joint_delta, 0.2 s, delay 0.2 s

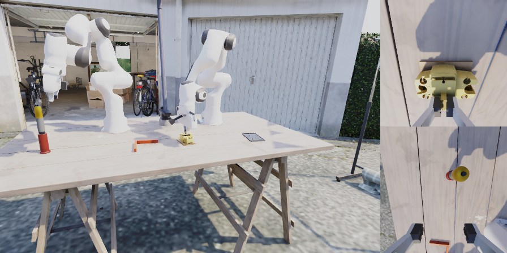R joints 14 -32 -50 148 -41 55 -98, 387 -632 281, 1 -17 -98, -100 1 -1, 60. L joints 11 23 29 138 -28 24 -201, 414 25 69, 1 1 -100, -100 -9 -1, 7. Camera 1570 -379 448, -90 33 -28, 34 94 2

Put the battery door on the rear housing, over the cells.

R528521368414594539415500 L500500500500501500500493
